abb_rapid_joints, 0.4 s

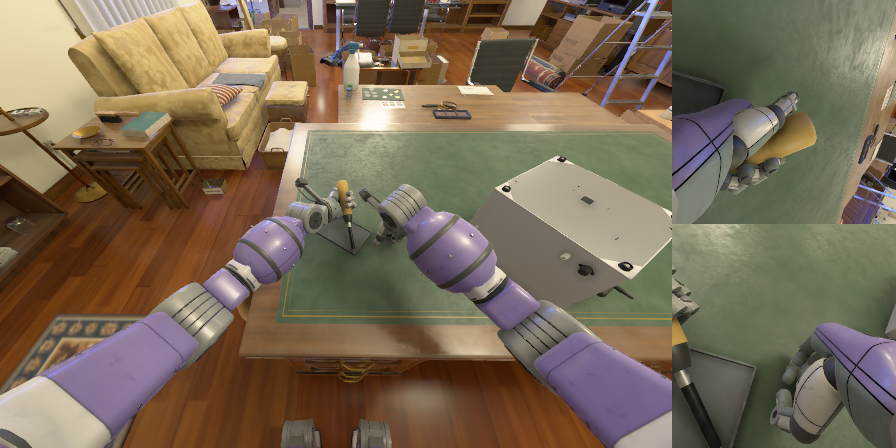R joints 57 24 -42 97 17 -94 90, 524 -121 12, -7 32 -94, 67 -69 -28, 2, tips 18 35 106, 18 59 108, 6 43 74, -10 40 66. L joints 61 9 -43 65 47 -24 131, 664 -67 75, 52 -85 13, -44 -13 89, 0, tips 66 -95 79, 21 -32 77, 5 -27 63, -11 -27 54. Torso joints 419. Base. Head 0 51. Camera 167 0 535, 63 0 -78, 1 -100 0
T_ROB_R: MoveAbsJ [57.4,24.0,-42.5,96.7,17.3,-93.7,89.7], vmax, fine, tool0;
T_ROB_R: g_MoveTo 1.6;
T_ROB_R: Set_thumb [17.7,34.6,105.8];
T_ROB_R: Set_index [18.2,59.3,107.6];
T_ROB_R: Set_middle [6.4,43.0,74.1];
T_ROB_R: Set_ring [-9.9,40.3,66.0];
T_ROB_L: MoveAbsJ [61.1,9.1,-43.3,65.5,47.0,-23.7,130.8], vmax, fine, tool0;
T_ROB_L: g_MoveTo 0.0;
T_ROB_L: Set_thumb [66.2,-95.0,79.1];
T_ROB_L: Set_index [21.2,-31.7,76.9];
T_ROB_L: Set_middle [4.9,-27.5,62.5];
T_ROB_L: Set_ring [-11.0,-27.1,53.7];
Set_torso [419.5];
Set_base [0.0,0.0,0.0];
Set_head [0.4,51.1];

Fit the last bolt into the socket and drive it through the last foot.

T_ROB_R: Set_thumb [17.7,35.4,105.9];
T_ROB_R: Set_index [18.1,59.1,107.5];
T_ROB_R: Set_middle [6.3,43.2,74.3];
T_ROB_R: Set_ring [-9.8,40.4,65.2];
T_ROB_L: MoveAbsJ [59.4,6.4,-39.1,67.7,32.5,-30.5,138.0], vmax, fine, tool0;
T_ROB_L: Set_thumb [64.2,-95.4,80.1];
T_ROB_L: Set_index [21.3,-31.5,72.6];
T_ROB_L: Set_middle [4.8,-29.1,61.2];
T_ROB_L: Set_ring [-11.2,-29.2,50.7];
